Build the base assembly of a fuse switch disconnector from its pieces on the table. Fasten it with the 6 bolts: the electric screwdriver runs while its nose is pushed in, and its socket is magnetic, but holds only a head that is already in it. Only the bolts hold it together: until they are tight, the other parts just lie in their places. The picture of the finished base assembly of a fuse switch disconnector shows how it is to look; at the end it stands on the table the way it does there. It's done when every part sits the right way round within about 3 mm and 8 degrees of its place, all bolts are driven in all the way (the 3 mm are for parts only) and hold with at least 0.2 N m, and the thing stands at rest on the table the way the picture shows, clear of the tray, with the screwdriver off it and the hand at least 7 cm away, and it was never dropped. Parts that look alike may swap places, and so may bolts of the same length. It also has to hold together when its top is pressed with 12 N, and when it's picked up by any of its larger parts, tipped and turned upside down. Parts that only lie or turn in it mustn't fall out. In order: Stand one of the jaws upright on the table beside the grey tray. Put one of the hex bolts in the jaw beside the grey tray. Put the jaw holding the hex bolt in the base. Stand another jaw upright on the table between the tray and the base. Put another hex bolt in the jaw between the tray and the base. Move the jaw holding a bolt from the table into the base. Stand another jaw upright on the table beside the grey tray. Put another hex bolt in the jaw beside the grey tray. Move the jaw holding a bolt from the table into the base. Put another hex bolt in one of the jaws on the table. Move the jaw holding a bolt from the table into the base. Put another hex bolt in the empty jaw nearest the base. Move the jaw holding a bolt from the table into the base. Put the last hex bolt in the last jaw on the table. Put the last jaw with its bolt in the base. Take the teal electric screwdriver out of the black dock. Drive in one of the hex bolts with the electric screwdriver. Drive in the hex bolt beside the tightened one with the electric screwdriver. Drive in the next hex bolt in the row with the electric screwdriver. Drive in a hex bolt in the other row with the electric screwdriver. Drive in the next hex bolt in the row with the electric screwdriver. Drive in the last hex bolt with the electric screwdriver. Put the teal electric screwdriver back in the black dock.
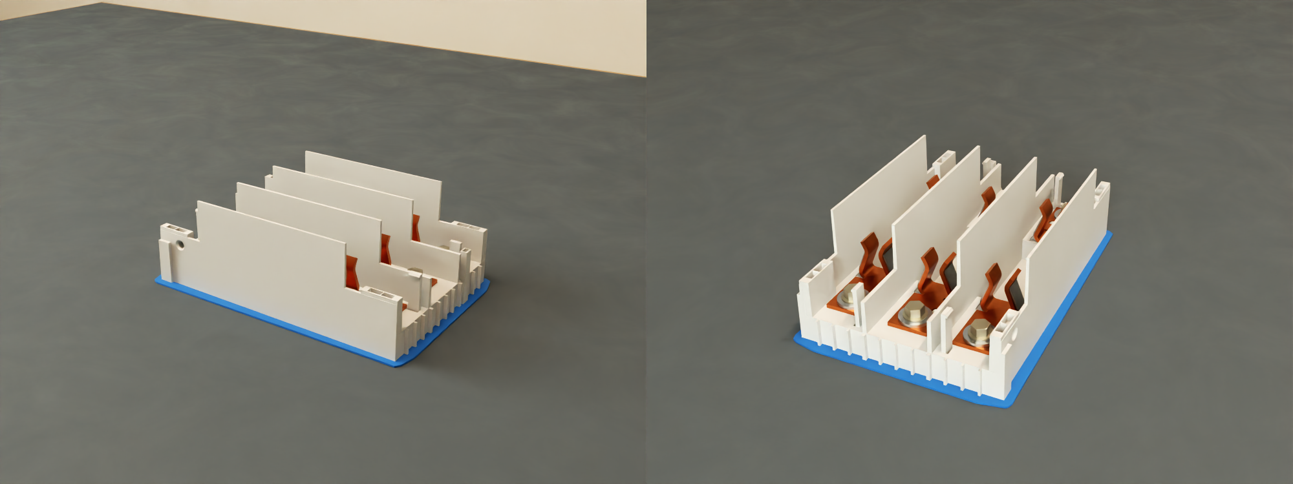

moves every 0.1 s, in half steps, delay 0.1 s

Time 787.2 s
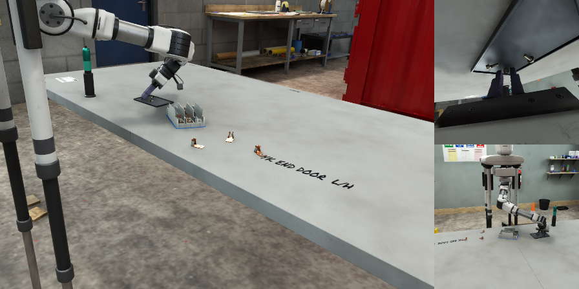C523 R426613640433574493509499400016e468545557

hold
R500500500500500500484
hold
hold
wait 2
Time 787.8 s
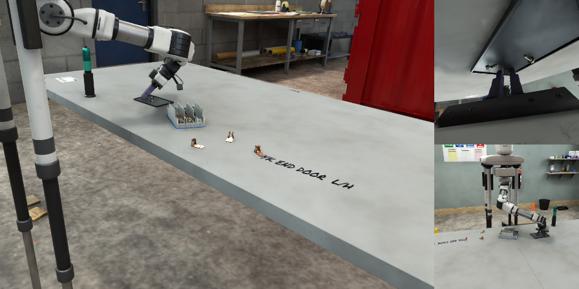C523 R426613640433574493509499400011e468545557

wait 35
R500496498
R500488498500498500500
R506470494500496498500e508488492
R511448485502492496500
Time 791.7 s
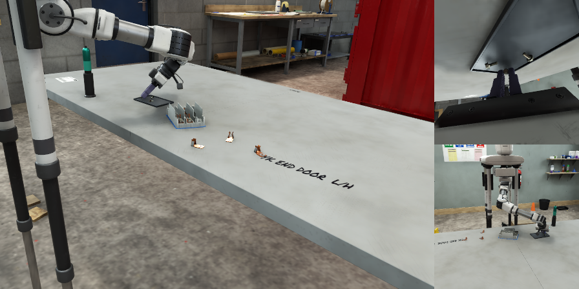C523 R426610640434574493510499401010e469544557

R522434471502486492500
R534428458501478488500
R541442446503474484500
R549462437503470484500
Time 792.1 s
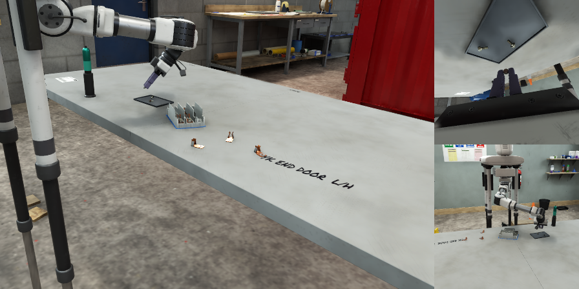C523 R432597632442580486523500403010e473534551

R551482435505466482500
R553494437507466482500
R555498437507466482500
R557498435509466481500
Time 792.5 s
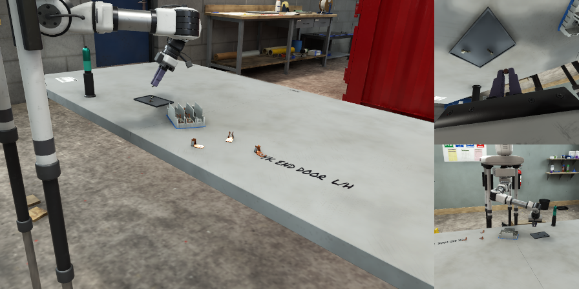C523 R443595619457587478546500411010e476527543

R555500435509464481500
R553500435511464483500
R553502435513466483500
R551502437513466483500
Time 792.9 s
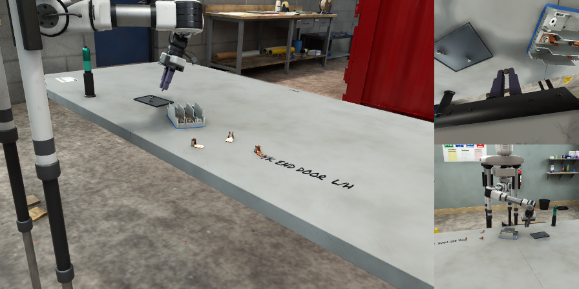C523 R454595605474594477566500425010e478521531

R551502435513466485500e504486424
R551500433515466487500
R552502431517466487500
R550500431517466489500
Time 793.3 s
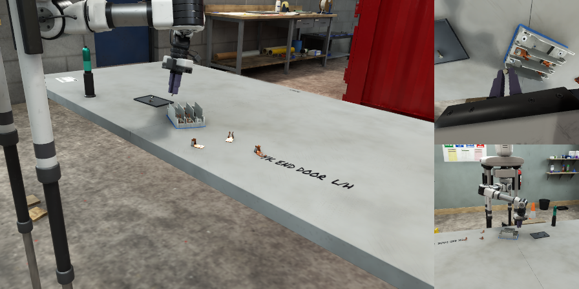C523 R465595592489598483582500443010e479518514

R550504431517466489500
R555504433518466491500
R557502435518466491500
R555498437520466493500
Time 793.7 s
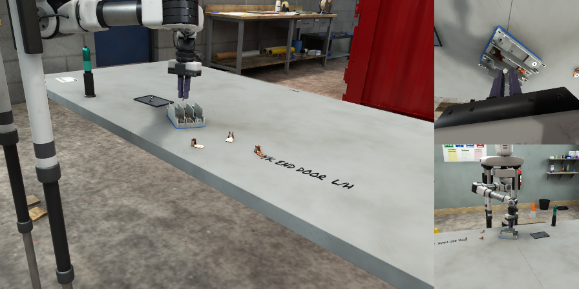C523 R476596578498600494594500465010e475516493

R551496435520466493500
R550498431520466495500
R550498429520466497500
R552498427522466499500
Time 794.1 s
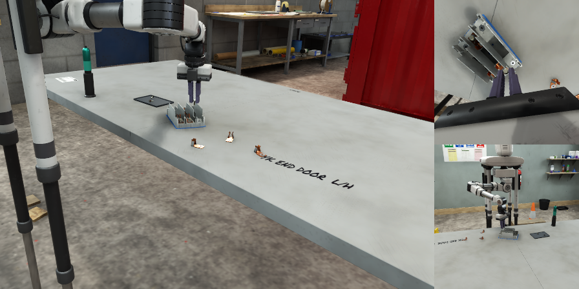C523 R486595564502600509599499489010e466518473

R552498429522466499500
R552500431520464501500
R555502435520464501500
R555502437520466503500
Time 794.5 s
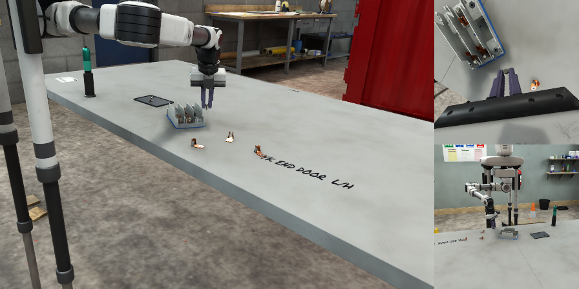C523 R497595550497597523599500514010e455524458

R553502437520466505500
R553504435520466505500
R551520437518466505500
R547542441516470503500
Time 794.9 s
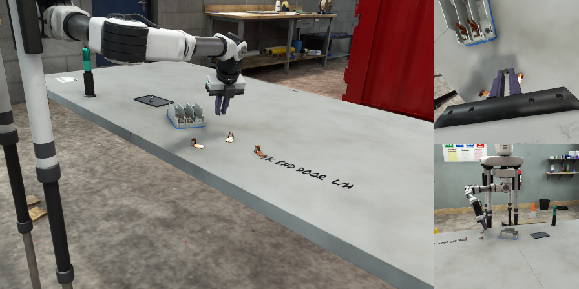C523 R508596537487593535593500536010e451533454

R536558454514476503500
R526562465510482501500
R515552479506488502500
R508536492
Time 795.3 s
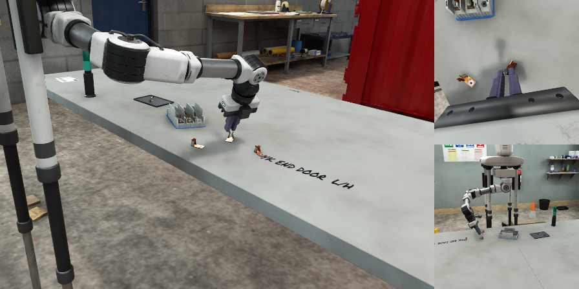C523 R514608529479589540587498549010e451542456

R502518500
R500506502
hold
hold
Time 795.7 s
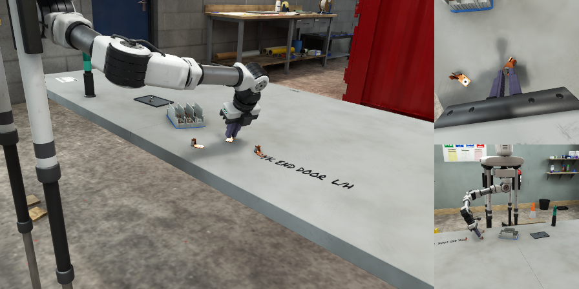C523 R514610529479589540587498549010e452543457

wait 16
R500504500
R500508502
R500510504
R498508502
R498508502502498500500
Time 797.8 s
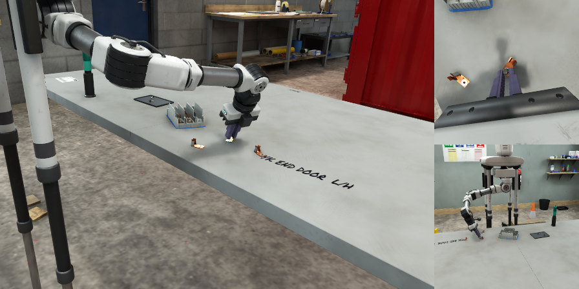C523 R514612529479589540587498549010e452544457

R498506504506498504500
R500504504510500507500
R500506502517500511500
R500504500519500511500
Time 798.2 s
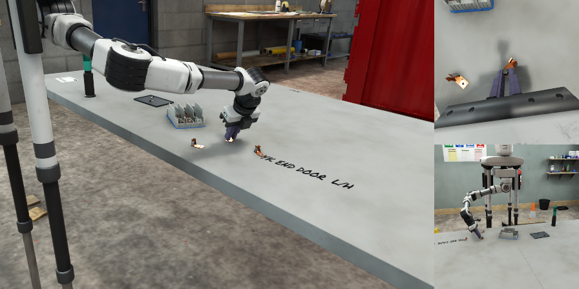C523 R514613530476586545587499550010e452547458

hold
hold
hold
hold
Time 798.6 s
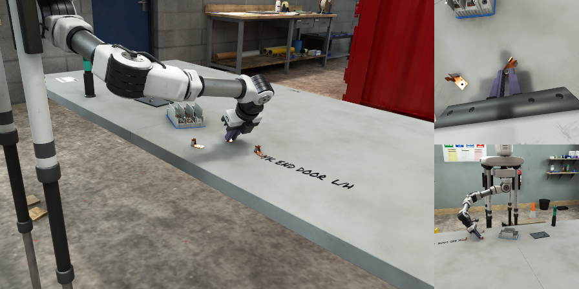C523 R514613530472582550587499550010e451549459

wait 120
R500500500500500502515
R500500500500500502507
hold
hold
hold
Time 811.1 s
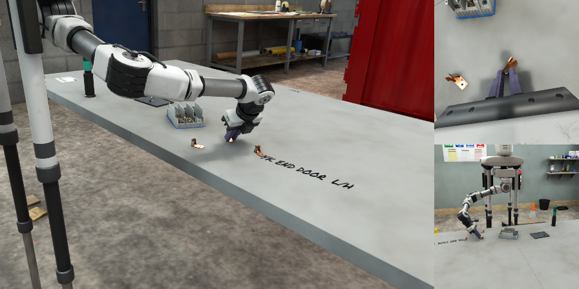C523 R514613530472582550587499550025e452549459

hold
hold
hold
hold
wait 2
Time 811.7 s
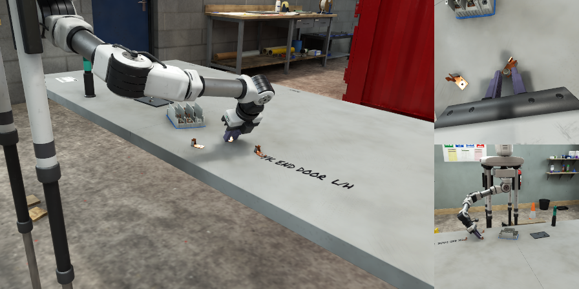C523 R514613530472582550587499550017e452549459

R502494498
R502488496498500500496
R502482494496496498500
R502480496492488496500
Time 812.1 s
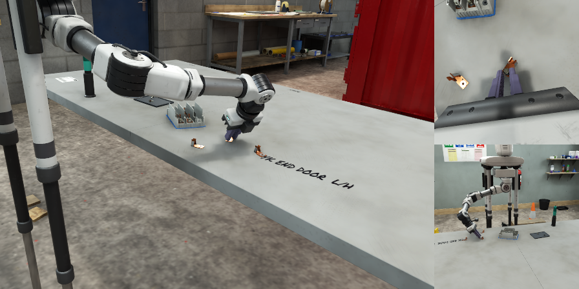C523 R514612529472582550587500550013e452548459

R502482502488480493500
R502486506483476491500
R501492510481472487500
R500492508481470485500
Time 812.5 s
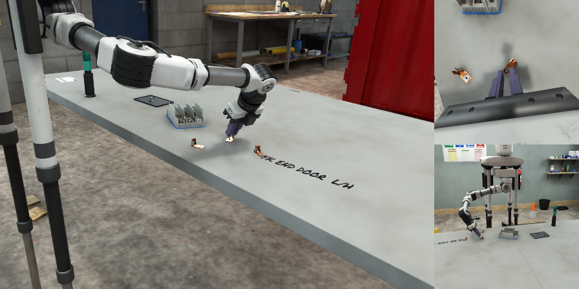C523 R514608530470588537579500562013e456542462

R501494510483470483500
R501494510483470483500
R503494510485470483500
R503494510485470481500
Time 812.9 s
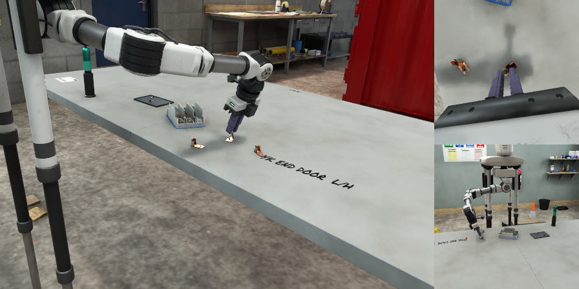C523 R514607532475595520564500577013e460536465

R503494510487470481500
R501494512487470481500
R501494510489470479500
R499494510491470478500
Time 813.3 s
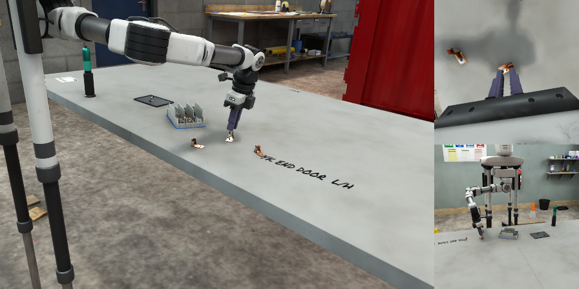C523 R515606534486599507546501589013e462531466

R501498510495474480500
R501504510499478482500
R500508506501486488500
R498508502502492492500
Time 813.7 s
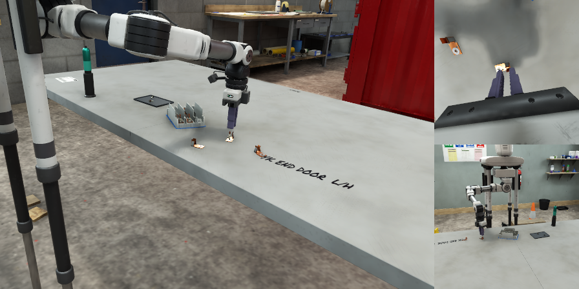C523 R515606536499600502529498596013e461529465

hold
hold
hold
hold
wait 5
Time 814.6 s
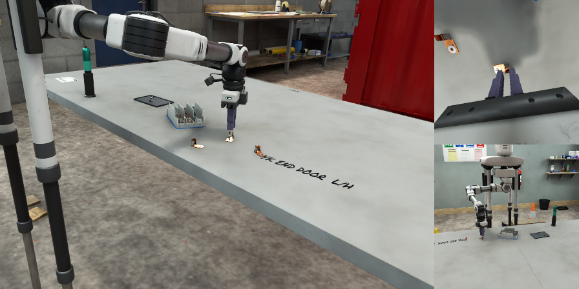C523 R515607536501600503527497596013e460529464

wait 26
R502502502498500500500
R502504502496500500500
R502512502494500500500
R502518502
R500524502
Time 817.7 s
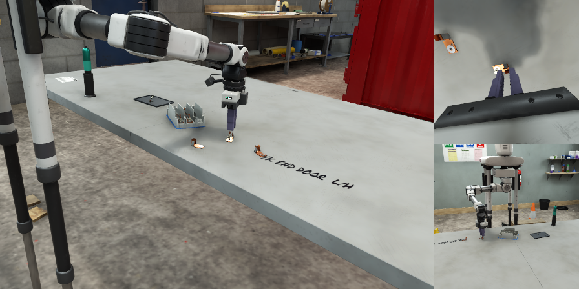C523 R515608536501600500527500596013e462529466

R500526500
R500520500
R500512500
hold
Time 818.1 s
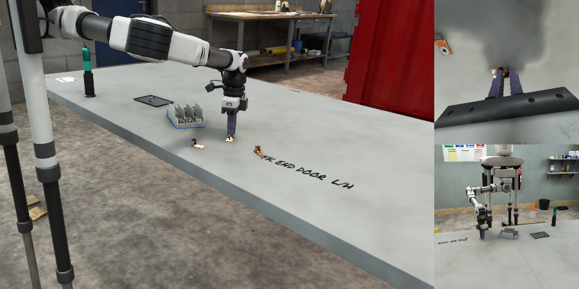C523 R515613537501600500527500596013e462531467

R500502498
R500500498500500500486
hold
R500500500
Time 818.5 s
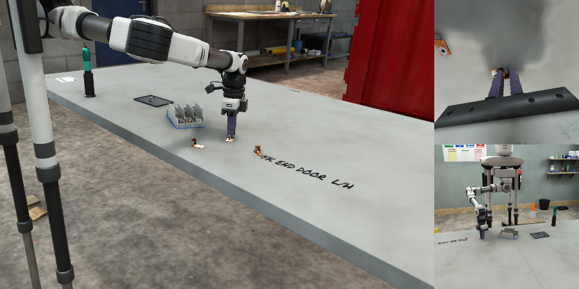C523 R515613536501600500527500596013e462532467

hold
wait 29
R500496500
R498490500
R496480502
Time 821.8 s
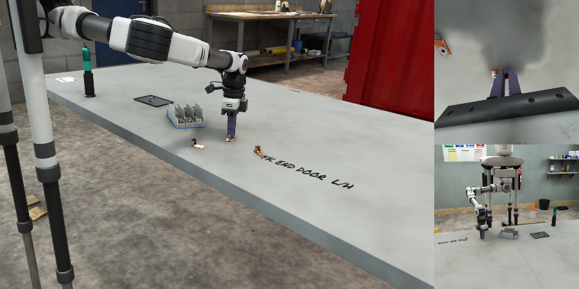C523 R515613536501600500527500596009e462531467

R494470508500496502500
R483464521498488502500
R466462540498480500500
R449464557500472500500
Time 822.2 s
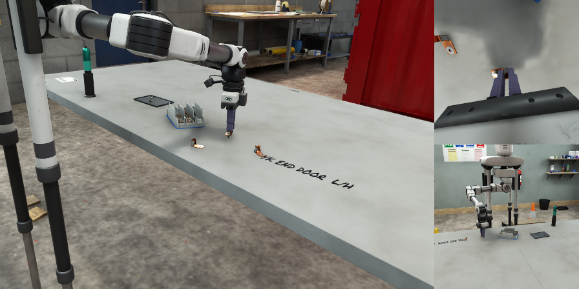C523 R513606539500600499522501598009e463527468

R442468569500466500500
R440468573500464500500e520490529
R440468577500464502500
R440470577500464502500
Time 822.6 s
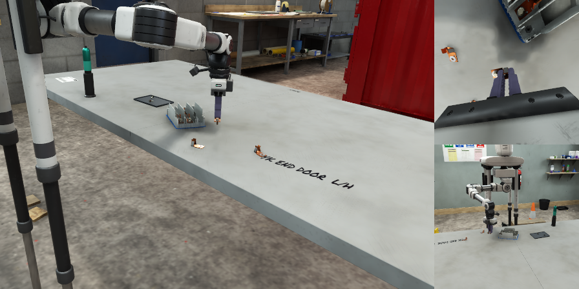C523 R501599553501600499498501600009e466524473

R440470577500464500500
R446478569500466500500
R455494556500474502500
R470516540500482502500
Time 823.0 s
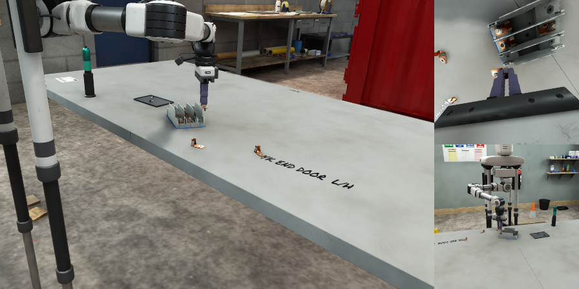C523 R489594568501600499474501597009e471522482

R483534521
R494538506
R500532500
R502518498
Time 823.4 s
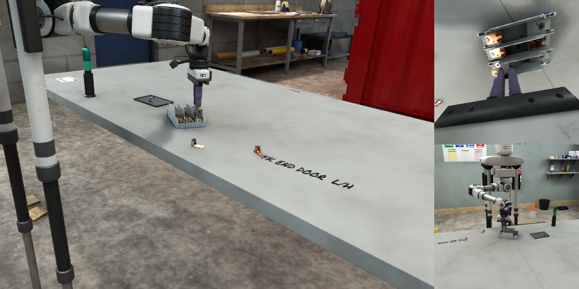C523 R486601572500600499469501595009e472525485

R500508500
hold
R500500500
hold
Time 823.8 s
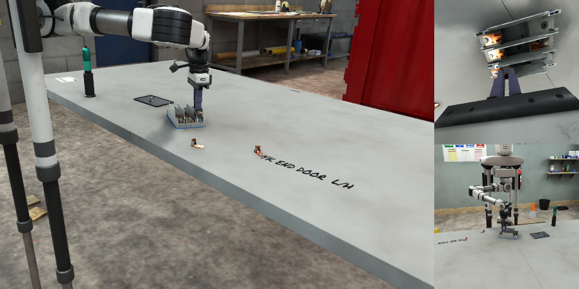C523 R486602572500600499469501595009e472526485

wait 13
R498502500502498498500
R496504500504498498500
R496508500
R496510500
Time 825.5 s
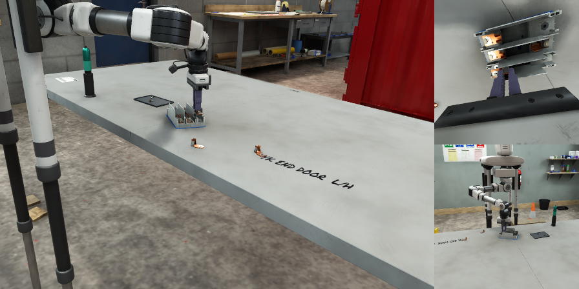C523 R486603572501600501468499595009e472526484

R498512502
R500512500
R500512498
R500512498
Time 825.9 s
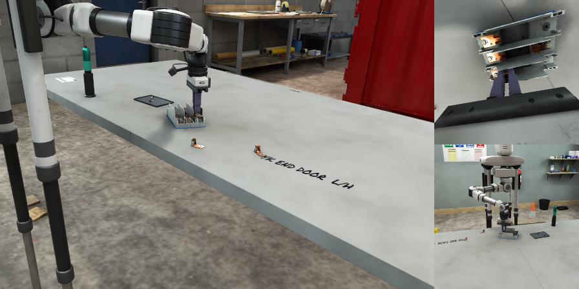C523 R486606572501600501468499595009e472527484

R500512500
R500512500
R498512500
R500512500
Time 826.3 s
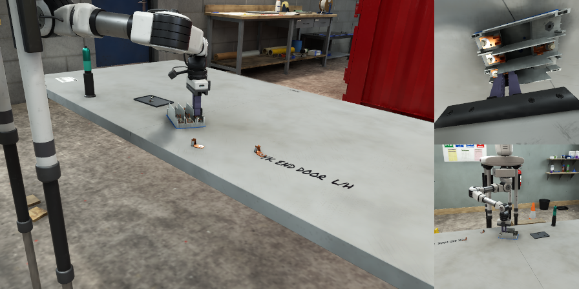C523 R485608572501600501468499595009e472529484

R500510500
R500508500
R500506500
R500506502
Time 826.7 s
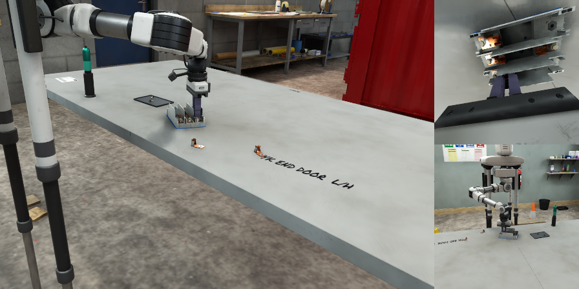C523 R486609572501600501468500595009e472529485

hold
R498506500
hold
R500506498
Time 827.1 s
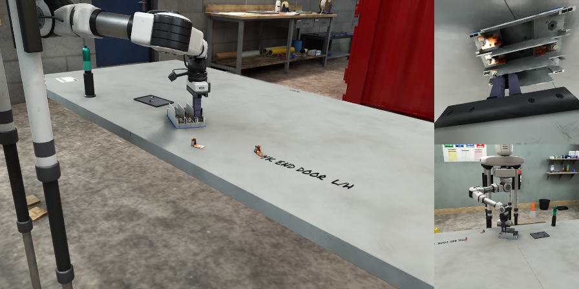C523 R486609572501600501468500595009e472529485

hold
R502508500
hold
hold
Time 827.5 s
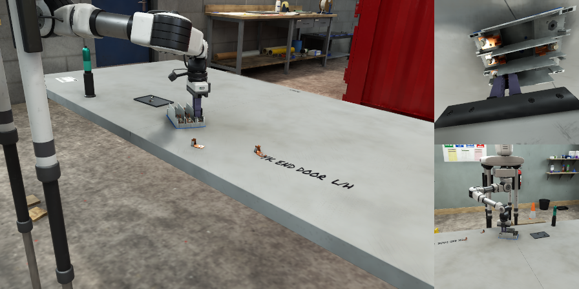C523 R486609572501600501468500595009e472529485

R500506500
hold
R498504500
hold
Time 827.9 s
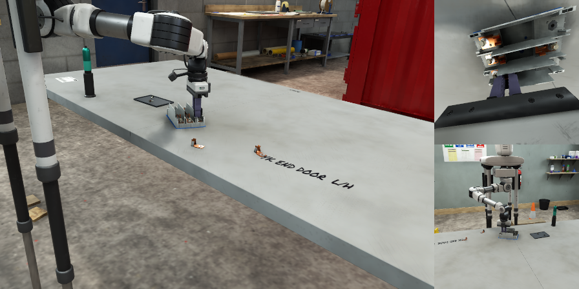C523 R486609572501600501468500595009e472529485

hold
hold
hold
hold
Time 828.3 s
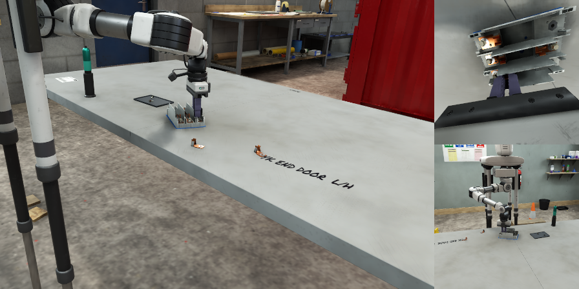C523 R486609572501600501468500595009e472529485

hold
hold
hold
hold
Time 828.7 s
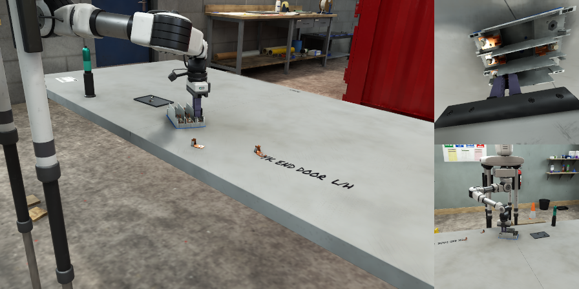C523 R486609572501600501468500595009e472529485

hold
hold
hold
hold
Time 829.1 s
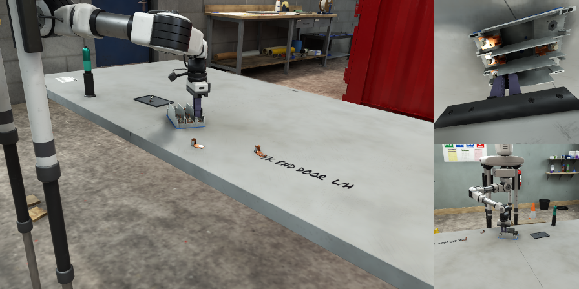C523 R486609572501600501468500595009e472529485

hold
hold
hold
hold
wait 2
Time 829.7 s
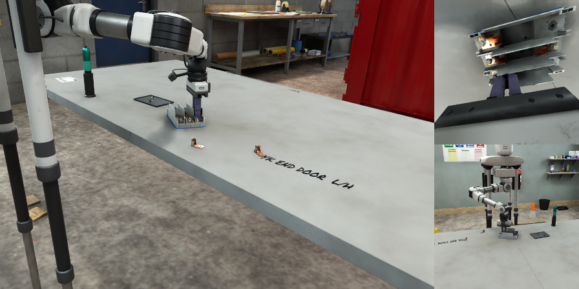C523 R486609572501600501468500595009e472529485

hold
hold
hold
hold
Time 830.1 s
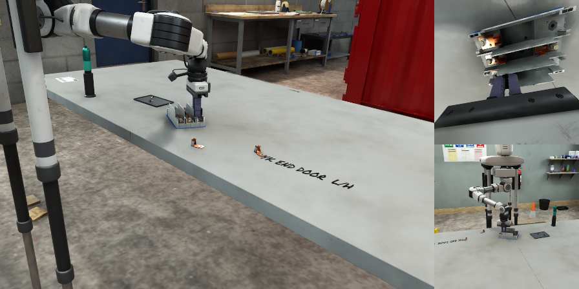C523 R486609572501600501468500595009e472529485

hold
hold
hold
hold
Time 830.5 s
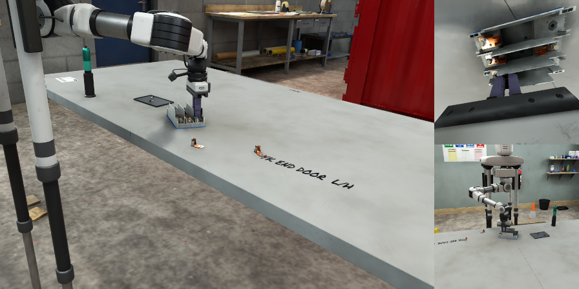C523 R486609572501600501468500595009e472529485

hold
hold
hold
hold
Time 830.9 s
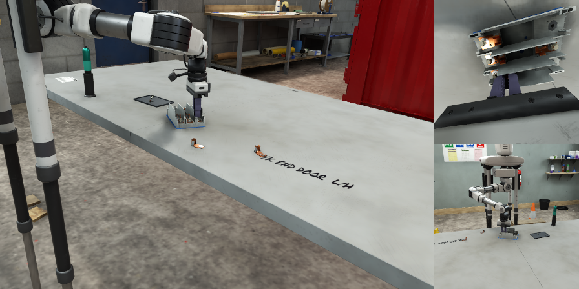C523 R486609572501600501468500595009e472529485

hold
hold
hold
hold
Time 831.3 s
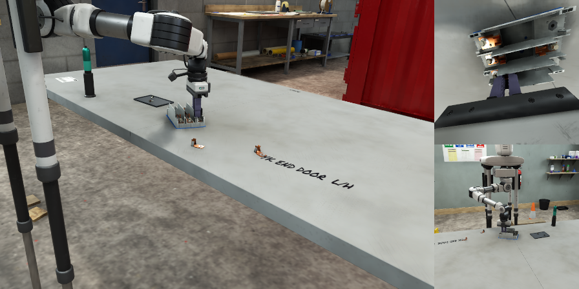C523 R486609572501600501468500595009e472529485

hold
hold
hold
hold
